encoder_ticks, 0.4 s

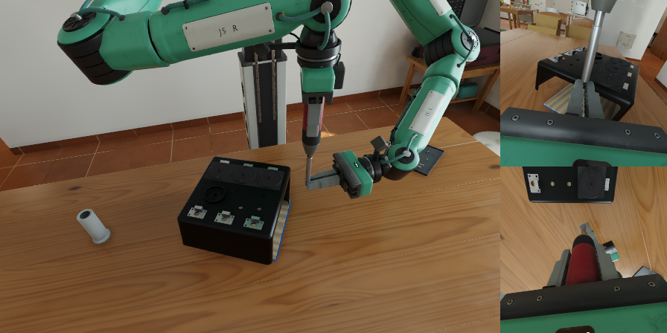R joints 73 22 -77 102 76 -99 2, 540 -27 322, 0 0 -100, -96 26 0, 36. L joints 40 31 -76 78 -24 43 -115, 541 -16 155, 0 -100 -9, -100 0 0, 4. Torso joints 785. Camera 963 -194 624, -74 7 -67, 16 98 -8
2881,2297,1167,3206,2908,925,2074,36,2505,2399,1186,2935,1774,2533,738,4,785

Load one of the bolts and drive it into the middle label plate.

2886,2297,1173,3208,2915,920,2076,0,2504,2399,1186,2935,1774,2534,738,8,786
